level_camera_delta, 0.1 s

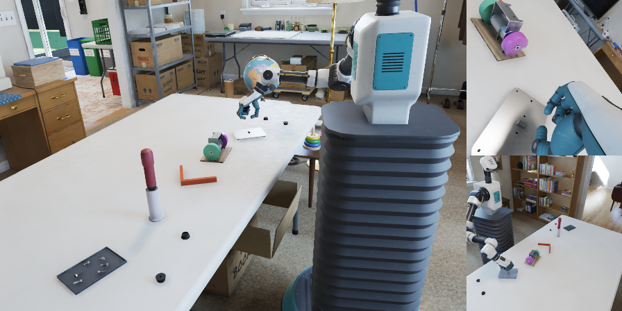R 46 610 1676, -2 100 0, -98 -2 -21, 10, tips 18 30 106, 18 65 108, 7 43 75, -10 40 66, -21 39 60. Base. Camera 682, -2 43 90, 100 4 0

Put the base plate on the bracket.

R500514497501500500501t500500500m500500500r500500499l500500500
